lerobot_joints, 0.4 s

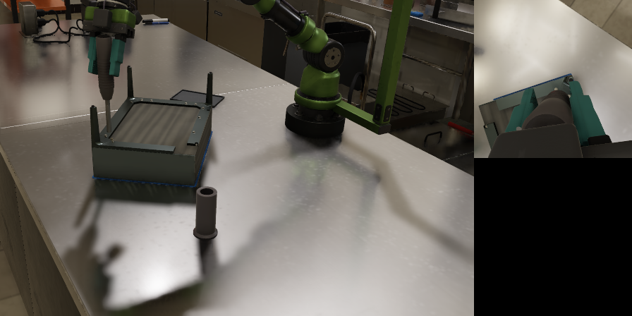R joints 4 50 1 36 -9 94 -78, 623 29 251, 29 32 -90, 71 -71 -2, 37. Camera 977 1098 604, -49 -75 -44, -85 52 5
{"j1.pos": 4.4, "j2.pos": 49.6, "j3.pos": 0.6, "j4.pos": 36.0, "j5.pos": -8.6, "j6.pos": 94.1, "j7.pos": -78.2, "grip.pos": 39}

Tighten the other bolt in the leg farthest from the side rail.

{"j1.pos": 3.2, "j2.pos": 48.3, "j3.pos": 0.8, "j4.pos": 38.7, "j5.pos": -8.0, "j6.pos": 91.8, "j7.pos": -76.5, "grip.pos": 28}
